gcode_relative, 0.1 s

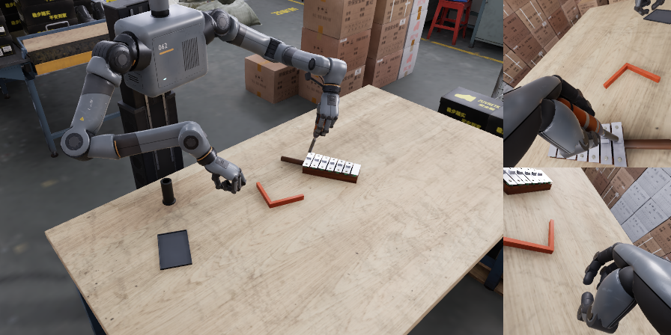R 499 -156 133, 0 0 -100, 87 49 -1, 3, tips 17 33 107, 25 60 109, 6 44 75, -13 41 67. L 543 275 182, -21 -7 -97, -69 71 10, 22, tips 16 -26 123, 25 -64 124, 6 -64 124, -14 -43 56. Base. Camera 1245 -892 991, -53 60 -59, 75 66 -1

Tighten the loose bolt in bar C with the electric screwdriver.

T1 G91 G1 X0.0 Y0.0 Z0.0 A0.0 B0.0 C0.0 S2.4
T2 G91 G1 X-8.9 Y6.2 Z4.1 A0.9 B-2.6 C0.0 S7.1
